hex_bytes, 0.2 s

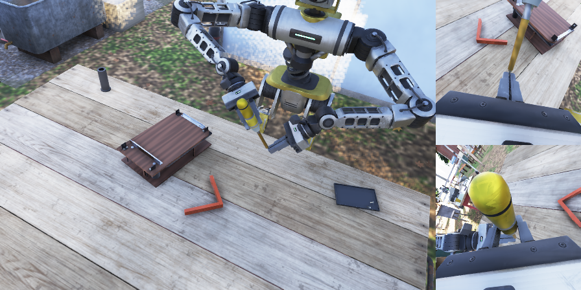R 150 664 786, 42 51 -75, -85 50 -15, 33. L 234 785 795, -74 67 -5, -7 0 100, 2. Base. Camera 921, 4 70 71, 100 -6 0

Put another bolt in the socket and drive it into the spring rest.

800800800800800800C8E8257FD801800800800FFF800800800
